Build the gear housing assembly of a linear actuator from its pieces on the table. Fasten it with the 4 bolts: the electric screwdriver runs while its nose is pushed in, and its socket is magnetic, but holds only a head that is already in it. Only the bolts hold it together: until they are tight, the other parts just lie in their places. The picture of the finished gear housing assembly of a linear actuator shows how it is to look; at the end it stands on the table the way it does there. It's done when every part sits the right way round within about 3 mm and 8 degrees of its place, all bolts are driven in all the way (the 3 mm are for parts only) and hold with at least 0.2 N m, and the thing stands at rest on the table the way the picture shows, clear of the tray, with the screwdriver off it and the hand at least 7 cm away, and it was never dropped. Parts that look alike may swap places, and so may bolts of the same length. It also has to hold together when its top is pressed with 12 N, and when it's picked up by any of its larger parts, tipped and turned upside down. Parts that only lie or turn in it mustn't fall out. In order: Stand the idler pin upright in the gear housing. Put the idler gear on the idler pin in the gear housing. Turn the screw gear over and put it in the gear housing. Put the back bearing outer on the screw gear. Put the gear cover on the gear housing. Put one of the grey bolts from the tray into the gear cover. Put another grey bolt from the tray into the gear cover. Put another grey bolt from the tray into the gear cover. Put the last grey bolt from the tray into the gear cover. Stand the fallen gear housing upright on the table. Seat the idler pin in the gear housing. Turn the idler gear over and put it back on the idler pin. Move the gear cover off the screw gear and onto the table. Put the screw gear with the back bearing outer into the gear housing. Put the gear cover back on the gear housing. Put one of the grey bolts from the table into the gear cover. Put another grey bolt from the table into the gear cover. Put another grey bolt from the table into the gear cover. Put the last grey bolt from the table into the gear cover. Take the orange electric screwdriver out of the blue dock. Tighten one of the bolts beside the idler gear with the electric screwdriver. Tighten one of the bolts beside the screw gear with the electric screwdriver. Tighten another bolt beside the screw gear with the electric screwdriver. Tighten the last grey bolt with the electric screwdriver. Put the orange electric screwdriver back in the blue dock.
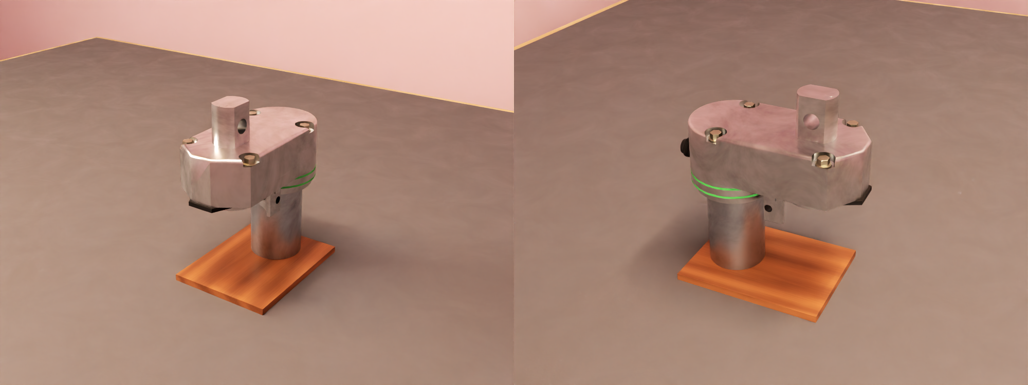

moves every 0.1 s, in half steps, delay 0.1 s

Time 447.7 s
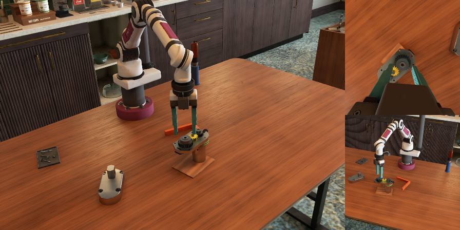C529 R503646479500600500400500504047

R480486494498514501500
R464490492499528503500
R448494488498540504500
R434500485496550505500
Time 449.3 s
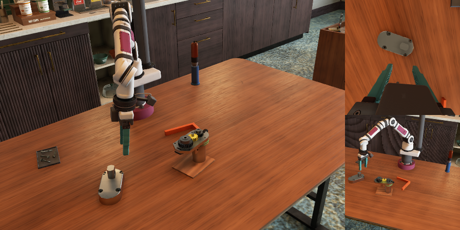C529 R453652469486599500478497598050

R464526492496524505500
R476528496498514504500
R486530500498508501500
R493528500
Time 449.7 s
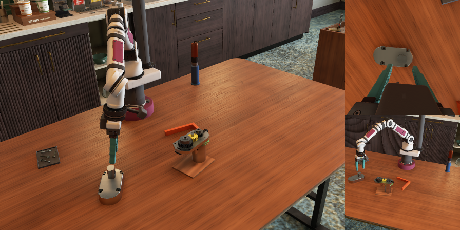C529 R445658467483599501498498600050

R494522499
R497512499
hold
R500500500
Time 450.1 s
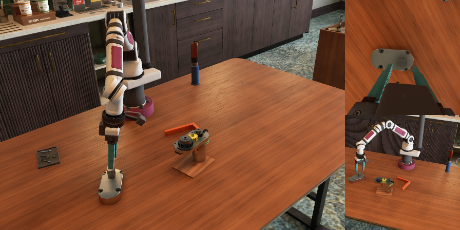C529 R443663467483599501499499600050

hold
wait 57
R499508498
R498518497
R495530496500498500500
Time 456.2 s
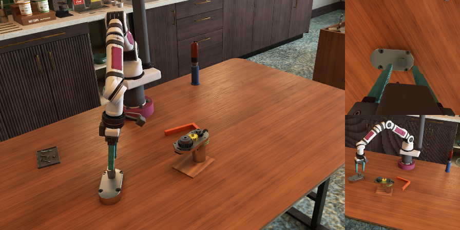C529 R443664467483599501499499600050

R493538497
R493538500
R493530500
R496522500498500501500
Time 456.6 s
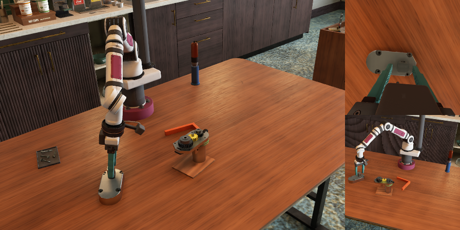C529 R442670466483599501498499600050

R498514501
R500510500
R498506501
hold
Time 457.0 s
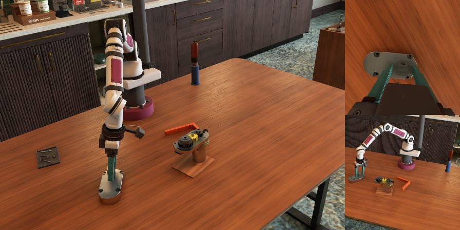C529 R441674467482598500498499600050

hold
R500500500500500500460
R500500500500500500460
R500500500500500500460
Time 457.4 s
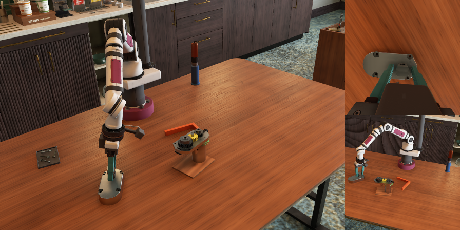C529 R441674467483598500498499600044

R500500500500500500470
hold
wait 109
R500496500
R502486499
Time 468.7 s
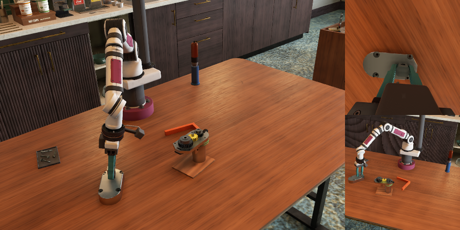C529 R441674467483598500498500600030

R502470499
R503450501500498500500
R507442500500492500500
R517446504502482499500
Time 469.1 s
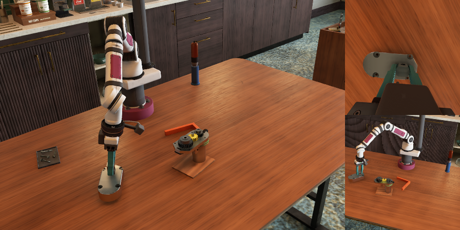C529 R441670467483598500498499600030

R526450507502472496500
R536448508502460496500
R544446506502450496500
R551448506502446496500
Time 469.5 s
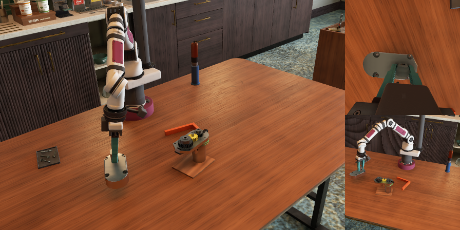C529 R447658468485599498478498597030

R553450509502444496500
R556454510502442496500
R554458511502440496500
R552462512501440497500
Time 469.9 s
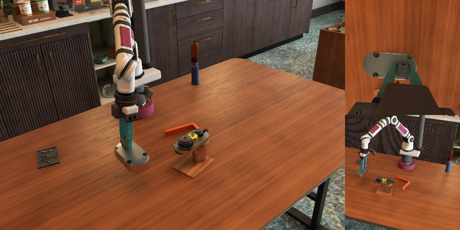C529 R456649469488599495445498584030

R551464510501442497500
R553466509501442497500
R556468510501440497500
R554470511499440498500
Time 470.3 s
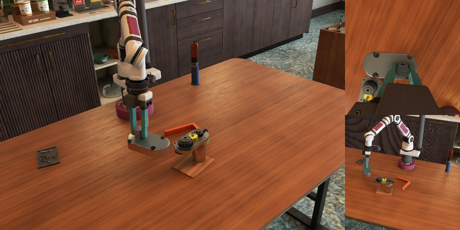C529 R469640472494599492412499548030

R553474509499442498500
R551476510498442497500
R551478513498442497500
R552482515498442497500
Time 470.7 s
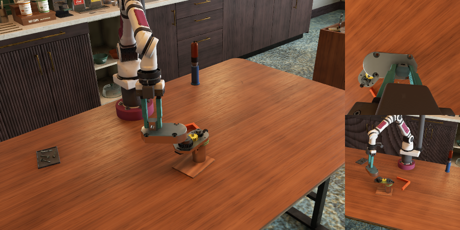C529 R480635474500599489400500507030

R552486512496442498500
R552490512496442498500
R552494512496442498500
R550500511496444498500
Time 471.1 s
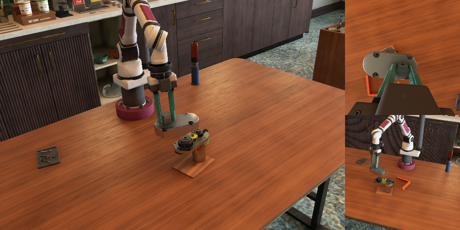C529 R491632477506599488406501465030

R547504511496450498500
R539506509496458498500
R529510505496468498500
R519520504497480499500
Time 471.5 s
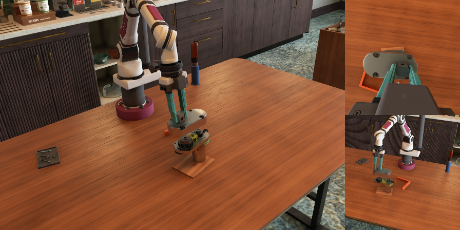C529 R500632479510599488423501436030

R509528504499488498500
R504526502
R500516500
R500506500
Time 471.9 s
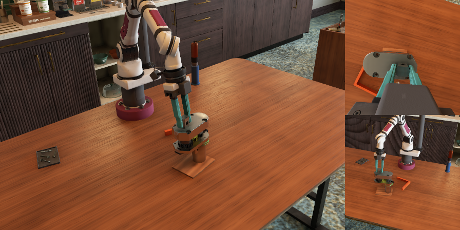C529 R504638479513598488433500426030

hold
hold
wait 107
R500502500498500501500
R500506500
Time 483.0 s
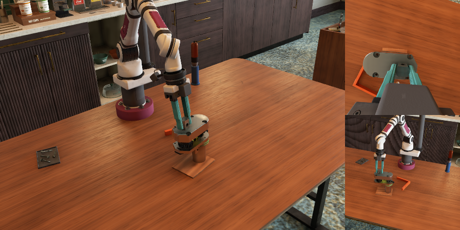C529 R504639479513598488433500426030

R501508502
R501508502
R500508500
R500508500
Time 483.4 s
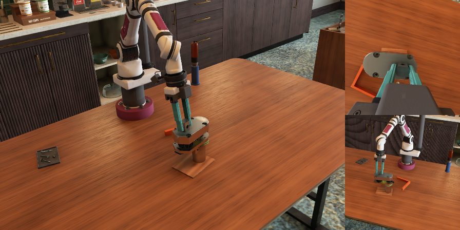C529 R504641479513598487433499426030

R501510502
R501510502
R500508500
R500508500
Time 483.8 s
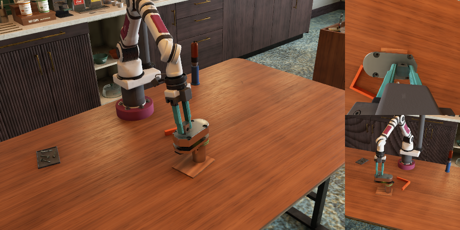C529 R504643480512598487433499426030

R500508500
R498508501
R498508501
R501508502
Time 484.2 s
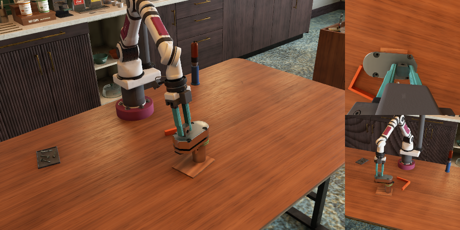C529 R504646480513598487433499426030

R501506502
R500504500
R500502500
R500502500
